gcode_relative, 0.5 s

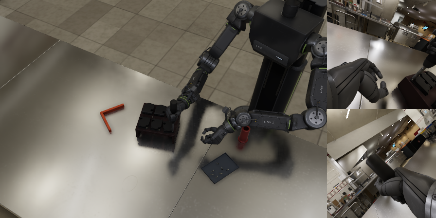R 725 -58 233, 64 77 0, 76 -63 13, 0, tips 30 55 86, 16 30 60, 4 28 60, -7 25 56, -17 25 54. L 623 17 105, 28 -80 -53, -89 -42 17, 3, tips 15 -28 91, 15 -51 92, 5 -37 62, -8 -34 55, -17 -32 50. Base. Camera 1361 515 1326, -45 -46 -76, -71 71 0

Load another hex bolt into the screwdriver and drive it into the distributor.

T1 G91 G1 X-0.1 Y0.6 Z-1.1
